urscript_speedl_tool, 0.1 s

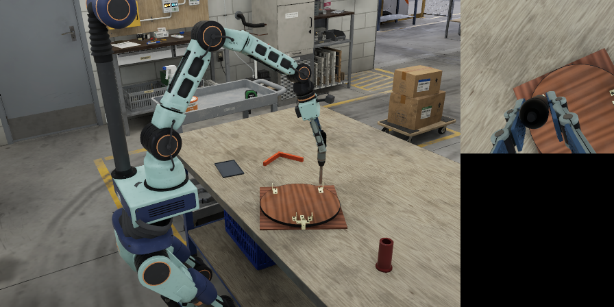R 296 655 1477, 30 95 -5, -21 2 -98, 30. Base. Camera 1635, -3 41 91, 100 6 0

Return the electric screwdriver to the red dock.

speedl(in_tool([0.000, 0.000, 0.000, 0.00, 0.00, 0.00]), a=5)
rq_move(227)
set_base([0.000, 0.000, 0.00])
